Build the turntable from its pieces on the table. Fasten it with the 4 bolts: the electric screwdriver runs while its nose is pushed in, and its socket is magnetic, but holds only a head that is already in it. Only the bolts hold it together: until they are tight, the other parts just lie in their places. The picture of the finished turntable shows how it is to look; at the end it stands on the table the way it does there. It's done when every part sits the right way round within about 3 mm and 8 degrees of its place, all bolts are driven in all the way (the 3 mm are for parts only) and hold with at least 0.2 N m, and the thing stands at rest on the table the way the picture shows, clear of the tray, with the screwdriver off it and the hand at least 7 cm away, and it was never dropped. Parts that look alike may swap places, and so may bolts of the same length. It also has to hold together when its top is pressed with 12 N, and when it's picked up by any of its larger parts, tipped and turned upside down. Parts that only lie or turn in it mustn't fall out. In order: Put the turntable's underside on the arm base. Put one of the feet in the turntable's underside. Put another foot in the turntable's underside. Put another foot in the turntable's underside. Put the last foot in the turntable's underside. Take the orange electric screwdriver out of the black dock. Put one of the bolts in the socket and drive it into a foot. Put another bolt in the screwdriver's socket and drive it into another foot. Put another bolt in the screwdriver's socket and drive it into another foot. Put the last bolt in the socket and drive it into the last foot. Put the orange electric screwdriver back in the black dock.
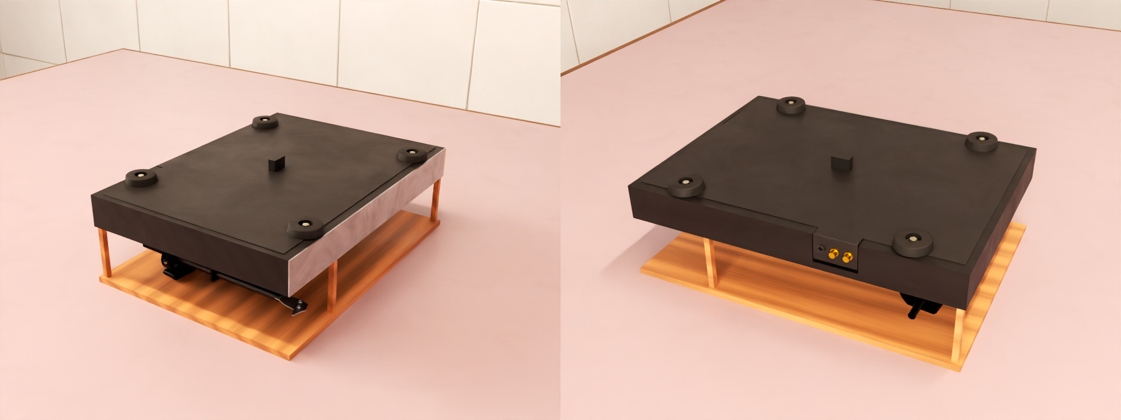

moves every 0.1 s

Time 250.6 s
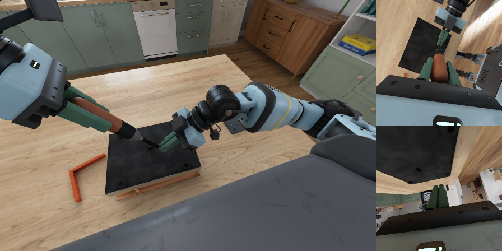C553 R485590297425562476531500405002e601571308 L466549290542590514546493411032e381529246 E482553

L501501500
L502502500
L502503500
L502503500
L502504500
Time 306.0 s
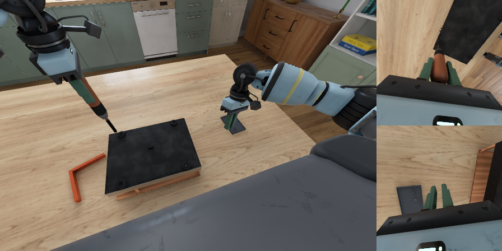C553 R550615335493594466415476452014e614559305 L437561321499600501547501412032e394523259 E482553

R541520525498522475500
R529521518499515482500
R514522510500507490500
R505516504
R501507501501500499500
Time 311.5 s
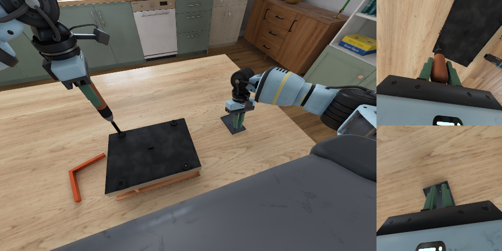C553 R563626343510593464403501474014e609561307 L440565322499600501547501412032e395525261 E482553

L500501500
hold
L501500500
L501500500
hold
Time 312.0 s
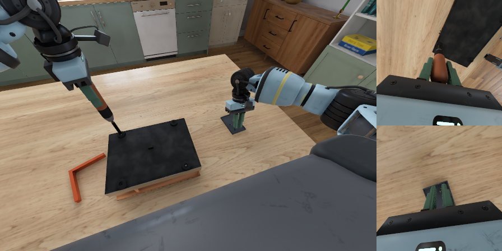C553 R563626343510593464403501474014e609561307 L440566322499600501547501412032e395525261 E482553

L500500500
L500500500
L500501500
hold
L500499500
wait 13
L501498500
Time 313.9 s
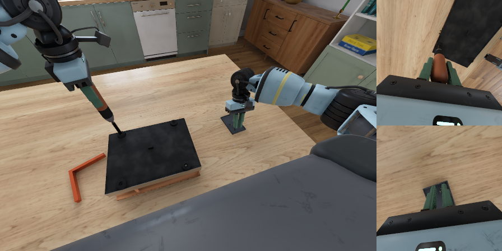C553 R563626343510593464403501474014e609561307 L440566322499600501547501412032e395526261 E482553

hold
L500499500
L500500500
L500501500
L500501500
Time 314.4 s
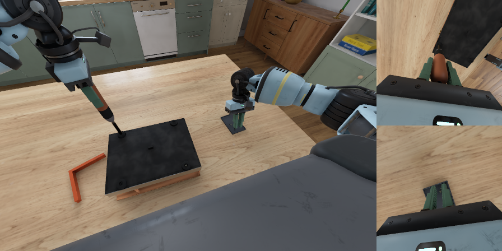C553 R563626343510593464403501474014e609561307 L440567322499600501547501412032e395526261 E482553

L500501500
L500501500
hold
L500499500
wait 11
L500501500
L500503500
L500505500
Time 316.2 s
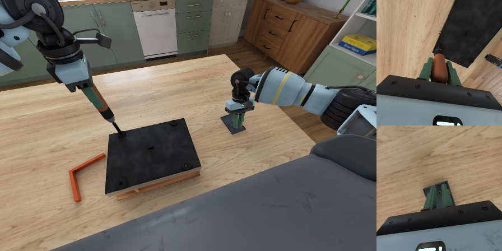C553 R563626343510593464403501474014e609561308 L440567322499600501547501412032e395526261 E482553

hold
L499504500
L499504500
L500505500
L500505500
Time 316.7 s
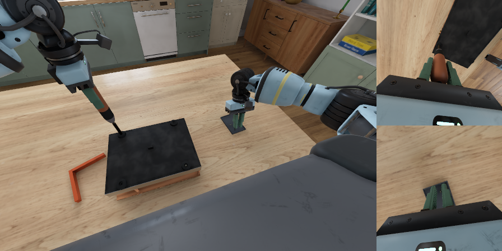C553 R563626343510593464403501474014e609561308 L440568322499600501547501412032e395527261 E482553

hold
L499505500
hold
L500505500
L500505500
